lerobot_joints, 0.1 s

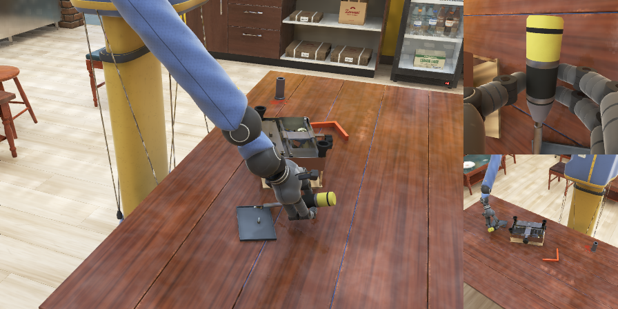R joints 74 67 -124 78 -9 33 -161, 723 -564 70, 31 60 -73, 19 -80 -57, 31, tips 0 -26 176, 15 27 178, -15 27 178. Torso joints 911. Base. Camera 874 -1565 757, -30 82 -48, 94 35 1
{"j1.pos": 73.8, "j2.pos": 67.1, "j3.pos": -123.7, "j4.pos": 77.7, "j5.pos": -8.6, "j6.pos": 32.8, "j7.pos": -160.8, "grip.pos": 20, "thumb_x.pos": 0.0, "thumb_y.pos": -26.4, "thumb_z.pos": 176.5, "index_x.pos": 15.2, "index_y.pos": 26.7, "index_z.pos": 177.7, "middle_x.pos": -15.2, "middle_y.pos": 26.9, "middle_z.pos": 178.0, "t1.pos": 911.1, "forward.pos": 0.0, "left.pos": 0.0, "turn_left.pos": 0.0}

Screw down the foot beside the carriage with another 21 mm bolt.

{"j1.pos": 73.0, "j2.pos": 66.9, "j3.pos": -123.5, "j4.pos": 77.1, "j5.pos": -7.8, "j6.pos": 33.3, "j7.pos": -160.6, "grip.pos": 10, "thumb_x.pos": 0.0, "thumb_y.pos": -6.1, "thumb_z.pos": 169.3, "index_x.pos": 15.2, "index_y.pos": 9.9, "index_z.pos": 171.9, "middle_x.pos": -15.2, "middle_y.pos": 9.5, "middle_z.pos": 172.3, "t1.pos": 911.3, "forward.pos": 0.0, "left.pos": 0.0, "turn_left.pos": 0.0}
